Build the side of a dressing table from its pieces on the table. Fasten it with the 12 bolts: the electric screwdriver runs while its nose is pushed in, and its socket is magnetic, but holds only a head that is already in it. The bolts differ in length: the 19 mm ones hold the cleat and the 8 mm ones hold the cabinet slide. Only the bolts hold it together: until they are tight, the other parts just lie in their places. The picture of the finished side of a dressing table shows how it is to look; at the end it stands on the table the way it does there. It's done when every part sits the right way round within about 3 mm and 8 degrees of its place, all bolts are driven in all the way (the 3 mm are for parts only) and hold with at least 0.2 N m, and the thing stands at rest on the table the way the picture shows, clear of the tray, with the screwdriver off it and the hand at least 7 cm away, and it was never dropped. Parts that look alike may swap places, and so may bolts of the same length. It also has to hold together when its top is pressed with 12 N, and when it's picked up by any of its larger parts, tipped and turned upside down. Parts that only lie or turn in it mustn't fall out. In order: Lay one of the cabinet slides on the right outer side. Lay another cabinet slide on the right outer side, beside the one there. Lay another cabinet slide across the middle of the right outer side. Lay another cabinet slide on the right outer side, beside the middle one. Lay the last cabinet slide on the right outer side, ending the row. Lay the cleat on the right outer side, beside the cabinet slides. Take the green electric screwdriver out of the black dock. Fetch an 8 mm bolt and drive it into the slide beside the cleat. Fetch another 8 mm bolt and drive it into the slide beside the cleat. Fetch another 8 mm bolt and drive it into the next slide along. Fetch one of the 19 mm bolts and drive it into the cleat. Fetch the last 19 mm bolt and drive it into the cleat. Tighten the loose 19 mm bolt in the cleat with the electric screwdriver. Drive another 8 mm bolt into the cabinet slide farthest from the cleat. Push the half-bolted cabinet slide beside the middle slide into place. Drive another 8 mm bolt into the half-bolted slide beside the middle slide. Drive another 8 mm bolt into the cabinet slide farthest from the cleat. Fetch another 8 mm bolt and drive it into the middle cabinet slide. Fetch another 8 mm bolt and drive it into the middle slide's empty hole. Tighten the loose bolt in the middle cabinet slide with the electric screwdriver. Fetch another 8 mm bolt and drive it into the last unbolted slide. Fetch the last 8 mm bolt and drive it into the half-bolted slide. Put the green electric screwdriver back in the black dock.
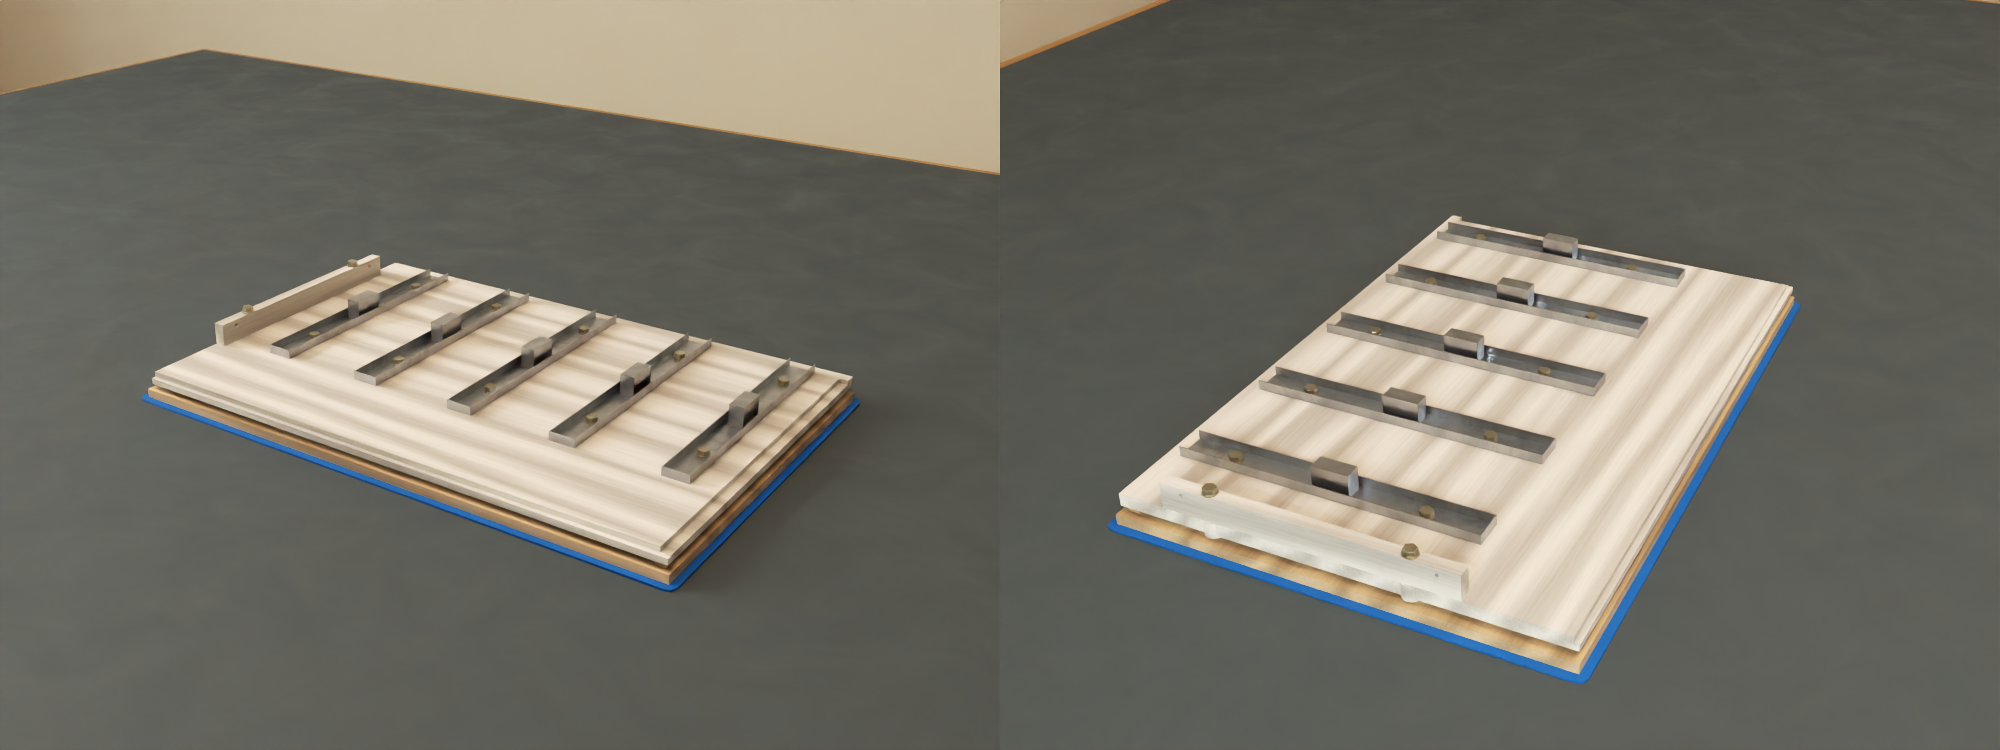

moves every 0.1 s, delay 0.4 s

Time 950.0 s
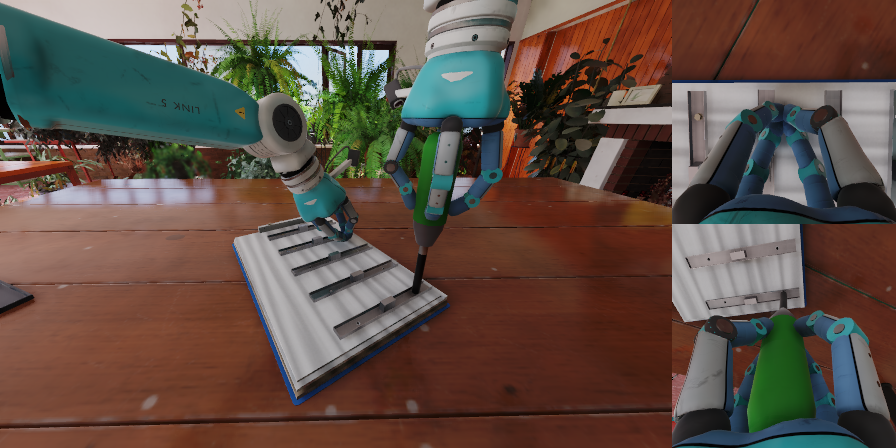C525 R525520306500600501594500465026t500480622i520500622m500519622r479500622e595459320 L502548341545585528588462472000t500506623i505500624m500496624r497500624e436487270 E476525

Ri460497468m503460467r539497467
Ri460497468m503460467r539497467 L496501503
Ri460497468m503460467r539497467 L497500501
Ri460497468m503460468r539497468 L498499500
Ri460497468m503460468r539497468 L500498498
Ri460497468m503460468r539497468 L501496497
Ri460497468m503460468r539497468 L501493498
Ri460497468m503460468r539497468 L501491498
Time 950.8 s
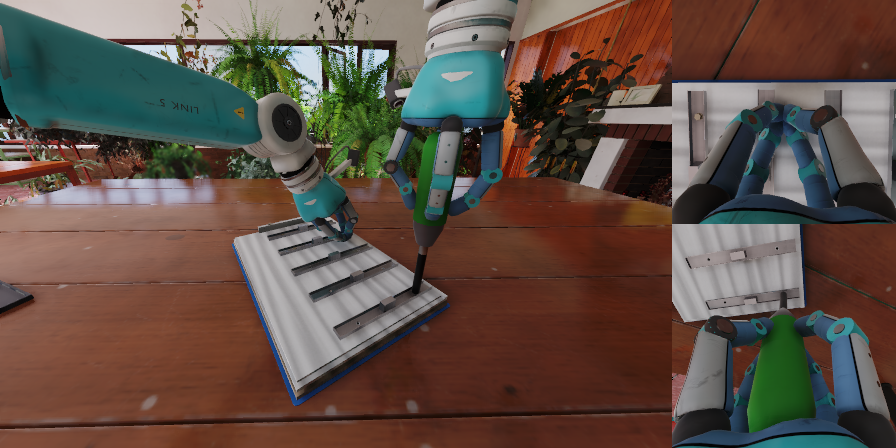C525 R523520306500600501594500466026t500480622i520500622m500519622r479500622e594459321 L501549341545585528589463472000t500506623i505500624m500496624r497500624e434488269 E476525

Ri460497468m503460468r539497468 L501488499
Ri460497468m503460468r539497468 L501486499
Ri460497468m503460468r539497468 L501486500
Ri460497468m503460468r539497468 L500489500
